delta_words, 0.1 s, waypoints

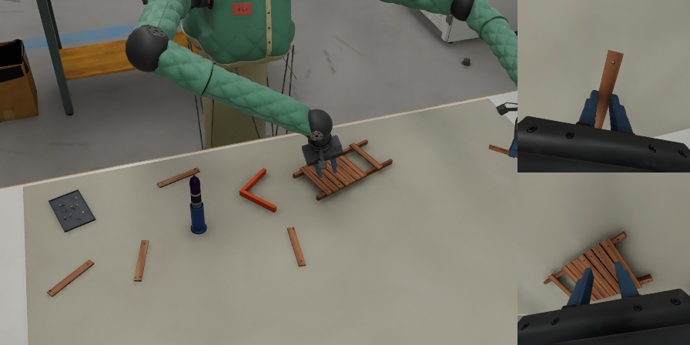R 215 1267 1385, 23 96 14, -95 25 -19, 36. L 803 1253 1464, -13 98 -13, 37 17 91, 20. Base. Camera 1357, 0 68 74, 100 -1 0

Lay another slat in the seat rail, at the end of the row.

R right 6 up 29 near 2 tipaway 15 cw 17 tipright 5 L left 73 up 31 near 11 tipnear 11 cw 11 tipleft 7 close 5 B500500500
